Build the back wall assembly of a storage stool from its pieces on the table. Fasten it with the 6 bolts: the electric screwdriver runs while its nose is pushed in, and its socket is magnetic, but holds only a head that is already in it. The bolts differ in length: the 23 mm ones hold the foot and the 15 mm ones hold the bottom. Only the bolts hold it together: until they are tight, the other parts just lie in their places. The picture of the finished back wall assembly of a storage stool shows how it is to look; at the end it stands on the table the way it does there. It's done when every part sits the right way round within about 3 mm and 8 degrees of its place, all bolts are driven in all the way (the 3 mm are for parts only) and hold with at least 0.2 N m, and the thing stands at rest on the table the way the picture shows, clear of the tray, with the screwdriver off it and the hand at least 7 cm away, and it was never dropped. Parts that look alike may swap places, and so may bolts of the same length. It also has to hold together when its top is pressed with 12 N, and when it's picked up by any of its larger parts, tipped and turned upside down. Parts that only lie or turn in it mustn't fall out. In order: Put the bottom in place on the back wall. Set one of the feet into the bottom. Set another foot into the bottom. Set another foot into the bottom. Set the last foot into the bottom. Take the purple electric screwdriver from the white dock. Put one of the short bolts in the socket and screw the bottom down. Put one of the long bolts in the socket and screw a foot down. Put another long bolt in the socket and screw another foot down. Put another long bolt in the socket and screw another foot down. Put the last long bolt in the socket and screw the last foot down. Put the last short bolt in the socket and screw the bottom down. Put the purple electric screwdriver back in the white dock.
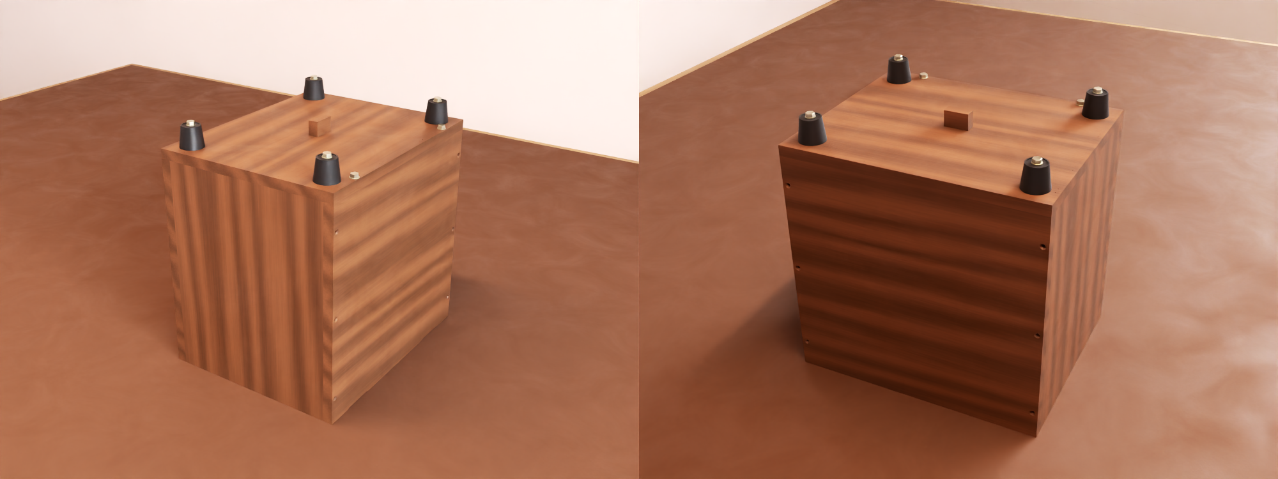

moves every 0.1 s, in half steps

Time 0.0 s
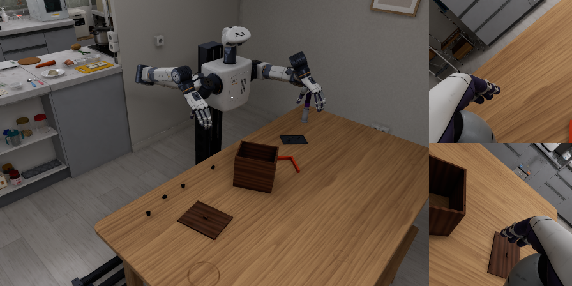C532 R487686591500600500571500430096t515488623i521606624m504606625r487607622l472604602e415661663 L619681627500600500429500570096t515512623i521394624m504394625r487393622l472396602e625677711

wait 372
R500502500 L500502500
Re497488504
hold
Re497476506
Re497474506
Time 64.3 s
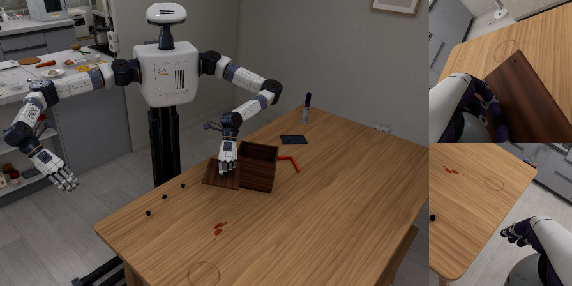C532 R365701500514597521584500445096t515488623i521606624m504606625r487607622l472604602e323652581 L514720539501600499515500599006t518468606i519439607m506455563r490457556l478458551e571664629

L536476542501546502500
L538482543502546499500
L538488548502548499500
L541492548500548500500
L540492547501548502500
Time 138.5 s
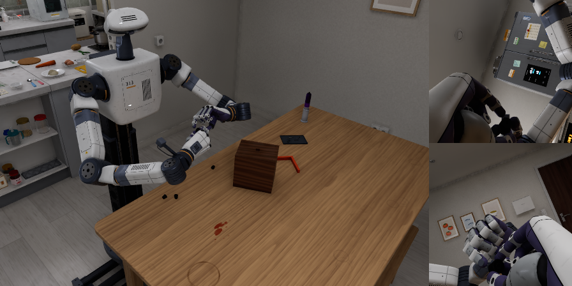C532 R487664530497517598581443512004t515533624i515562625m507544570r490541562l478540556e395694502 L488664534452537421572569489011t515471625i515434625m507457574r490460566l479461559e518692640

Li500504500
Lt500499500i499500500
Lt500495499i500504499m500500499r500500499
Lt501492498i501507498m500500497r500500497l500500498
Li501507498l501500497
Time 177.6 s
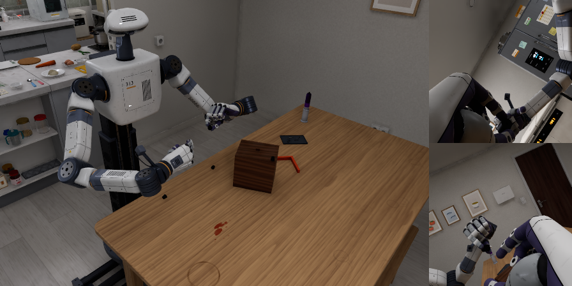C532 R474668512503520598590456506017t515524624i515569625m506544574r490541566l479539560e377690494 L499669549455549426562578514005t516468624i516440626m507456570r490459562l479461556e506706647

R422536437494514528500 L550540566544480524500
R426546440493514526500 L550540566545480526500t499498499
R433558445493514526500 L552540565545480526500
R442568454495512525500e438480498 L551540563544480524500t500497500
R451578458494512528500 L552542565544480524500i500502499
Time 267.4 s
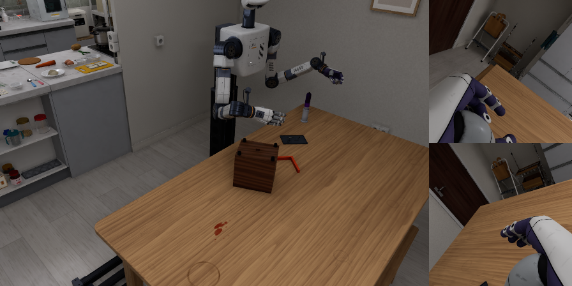C532 R582700644558537572579497438096t515488623i521605624m504606626r487606622l471605602e514724692 L698701757494535406400500506016t515474624i515432625m506456574r490460566l479461559e606725824

R570502590509480491500e481508524
R570502587510480493500e492506520
R571504589510478493500e497504515
R572502586510478493500e503502510
R571502585510480493500e504500503
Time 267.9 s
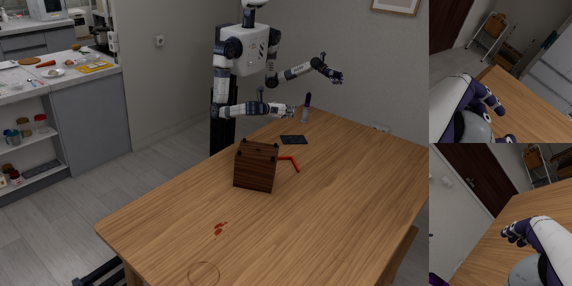C532 R599700667546528585589496454096t515488623i521605624m504606626r487606622l471605602e512726697 L698701757494535406400500506016t515474624i515432625m506456574r490460566l479461559e606725824

R571502585511480494500e503498492
R571506585509480495500e513500495
R573510584509480495500e520498492
R576512585509480495500e526496489
R572522586511480494500e525496487
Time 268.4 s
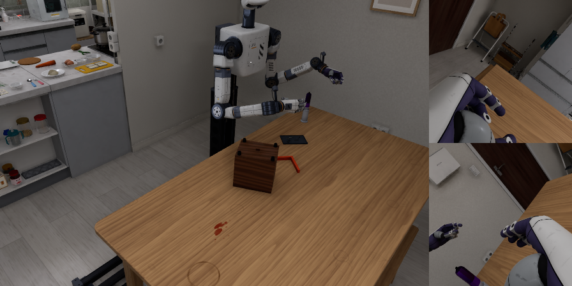C532 R617702689530519593595495470096t515488623i521605624m504606626r487606622l471605602e516725695 L698701757494535406400500506016t515474624i515432625m506456574r490460566l479461559e606725824

R568530586511480494500e525496487
R565538586510482497500e532496488
R568540582510482497500e540490481
R569546581510480497500e548486475
R569550579511480499500e558482472
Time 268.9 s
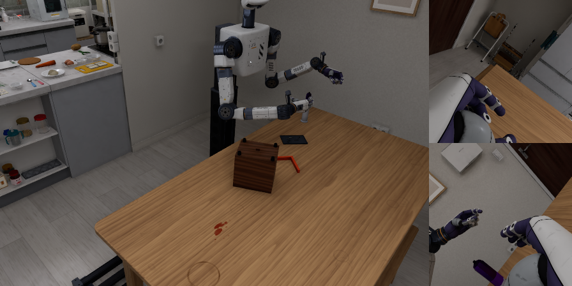C532 R633710710514509599599493487096t515488623i521605624m504606626r487606622l471605602e525723691 L698701757494535406400500506016t515474624i515432625m506456574r490460566l479461559e606725824

R568550578511480499500e567484485
R565546577511482499500
R566546578511482499500
R564546579509482500500
R556542572508482498500e587474529
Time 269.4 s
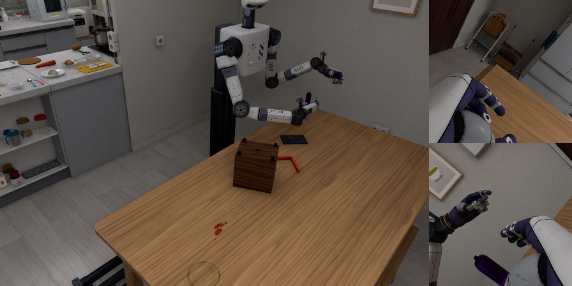C532 R647720728498499600600493502096t515488623i521605624m504606626r487606622l471605602e546720695 L698701757494535406400500506016t515474624i515432625m506456574r490460566l479461559e607725824

R547534559506486499500e575466510
R534526539504490500500
R523516526e540478504
R512508514500498500500
hold
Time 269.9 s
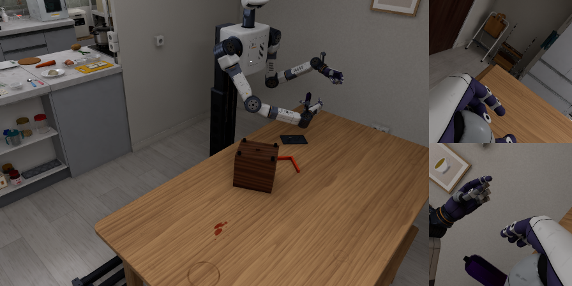C532 R656727740488495599599492511096t515488623i521605624m504606626r487606622l471605602e559713697 L698701757494535406400500506016t515474624i515432625m506456574r490460566l479461559e606725824

hold
hold
hold
hold
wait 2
R499500507
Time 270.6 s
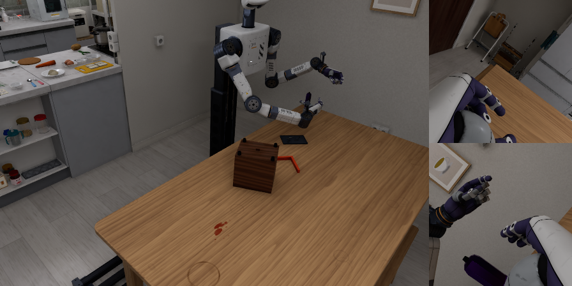C532 R656727740488495599599492511096t515488623i521605624m504606626r487606622l471605602e559713697 L698701757494534406400500506016t515474624i515432625m506456574r490460566l479461559e606725824

R497500515e495504496
R494500532e490506494
R490500546e487508496
R489498560e487508498
R490500566t500509501i500492501m500494500r500495500l501496503e489504497
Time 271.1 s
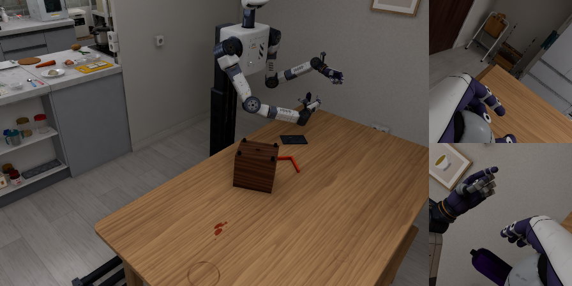C532 R654727749488495599599492511096t515488623i521605624m504606626r487606622l471605602e557715697 L698701757494535406400500506016t515474624i515432625m506456574r490460566l479461559e606725824

R489500562i500491501m500488500r500489500l501491505e494502497
R490500555i500493501r500490500e497502499
R492500545t500504500i500496500m500496500r500496500l500498501e499500498
R495500539t500504501m500501500r500498500l500498501e503498496
R497500529t500509501i500495500m500499500
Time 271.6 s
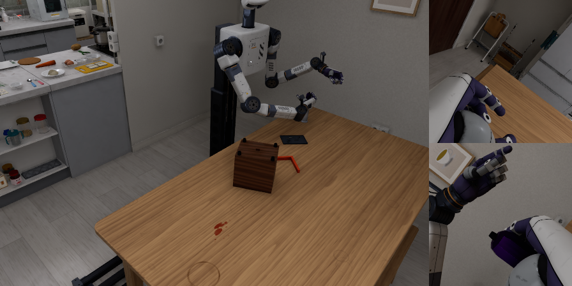C532 R652727762488495599599492511081t515499624i521594625m504596626r488596622l472597606e556715696 L698701757494534406400500506016t515474624i515432625m506456574r490460566l479461559e606725824

R497498524t501500500i500500499e505498497
R499498516t500498499i500501500
R500500509e505494493
R500500504
Rt500499500
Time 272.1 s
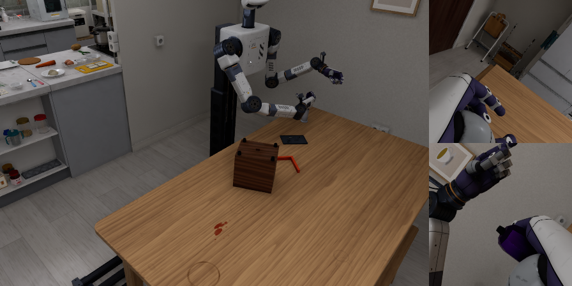C532 R652727765488495599599492511079t515500624i521594625m504594626r488595622l472595607e557714695 L698701757494535406400500506016t515474624i515432625m506456574r490460566l479461559e606725824

hold
hold
hold
Ri500498500
Rt504510501i500479498m500491499r500498500
